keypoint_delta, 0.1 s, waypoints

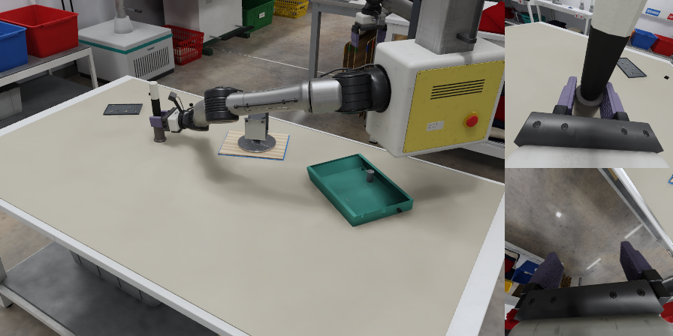R 422 575 1779, 0 100 0, -96 0 -29, 94. L -357 812 1628, -95 10 29, 29 0 96, 39. Base. Camera 899, 0 53 85, 100 1 0

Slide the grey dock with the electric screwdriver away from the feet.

R497499501498500501498500501 L495492502499496494503496514 B500500500
